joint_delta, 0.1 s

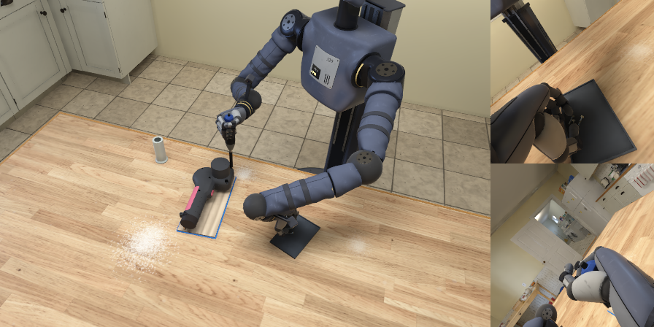R joints 36 18 -53 115 -16 -41 138, 548 91 271, 34 94 2, 94 -34 7, 0, tips 37 64 102, 20 37 70, 5 36 70, -9 33 68, -22 31 67. L joints 73 39 -90 60 103 -110 -132, 492 330 22, -10 17 -98, 93 36 -3, 7, tips 18 -31 107, 18 -63 108, 7 -44 74, -10 -40 66, -21 -39 59. Torso joints 626. Base. Camera 992 856 1016, -38 -60 -70, -85 53 0

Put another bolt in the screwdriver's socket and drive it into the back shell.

R529503497512530473490500t497510494i500506484m499508482r499509478l501507478 L500500500500500500500499t500500500i500500500m500500500r500500500l500500500 B500500500
